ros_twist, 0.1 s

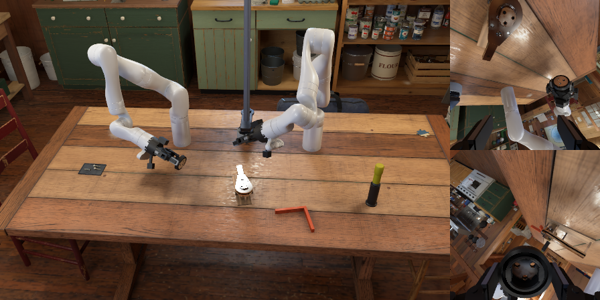R 440 -258 941, 41 87 -27, -78 18 -59, 66. L 427 18 1047, -34 -70 -62, 73 -61 29, 83. Camera 1814 136 2060, -79 -11 -60, -11 99 -4

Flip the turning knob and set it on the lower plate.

right_twist: {linear: {x: -0.022, y: 0.128, z: 0.077}, angular: {x: 0.47, y: -0.68, z: 0.05}}
right_gripper: {position: 0.058}
left_twist: {linear: {x: 0.027, y: -0.136, z: -0.007}, angular: {x: -0.10, y: 0.66, z: 0.39}}
left_gripper: {position: 0.085}
